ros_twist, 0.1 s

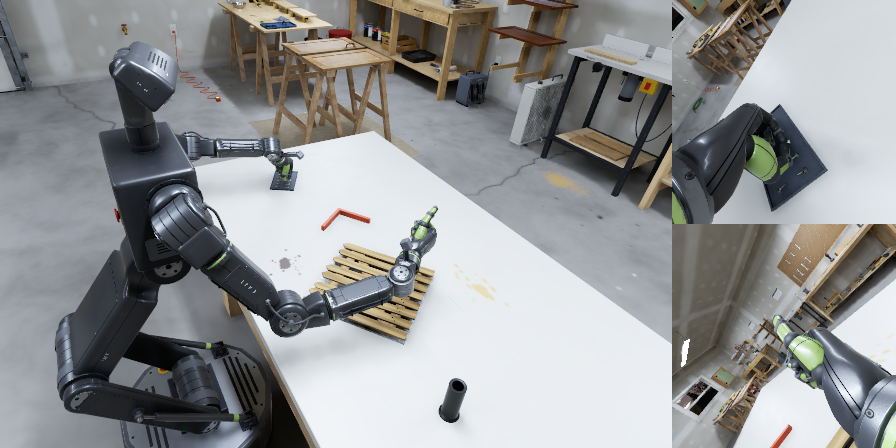R 651 -226 227, 25 96 11, 96 -26 13, 0, tips 69 93 79, 22 39 71, 5 32 60, -11 30 58, -27 39 71. L 560 448 8, 3 -3 -100, -66 -75 0, 0, tips 18 -40 106, 19 -53 107, 7 -44 69, -10 -41 61, -21 -40 55. Base. Camera -56 -1004 942, 41 70 -59, 88 -48 4

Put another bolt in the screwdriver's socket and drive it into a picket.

right_twist: {linear: {x: 0.000, y: 0.000, z: 0.000}, angular: {x: 0.00, y: 0.00, z: 0.00}}
right_gripper: {position: 0.000}
right_thumb: {thumb_x: 0.000, thumb_y: 0.000, thumb_z: 0.000}
right_index: {index_x: 0.000, index_y: 0.000, index_z: 0.000}
right_middle: {middle_x: 0.000, middle_y: 0.000, middle_z: 0.000}
right_ring: {ring_x: 0.000, ring_y: 0.000, ring_z: 0.000}
right_little: {little_x: 0.000, little_y: 0.000, little_z: 0.000}
left_twist: {linear: {x: 0.000, y: 0.000, z: 0.000}, angular: {x: 0.00, y: 0.00, z: 0.00}}
left_gripper: {position: 0.000}
left_thumb: {thumb_x: 0.000, thumb_y: 0.000, thumb_z: 0.000}
left_index: {index_x: 0.000, index_y: 0.000, index_z: 0.000}
left_middle: {middle_x: 0.000, middle_y: 0.000, middle_z: 0.000}
left_ring: {ring_x: 0.000, ring_y: 0.000, ring_z: 0.000}
left_little: {little_x: 0.000, little_y: 0.000, little_z: 0.000}
cmd_vel: {linear: {x: 0.000, y: 0.000}, angular: {z: 0.00}}
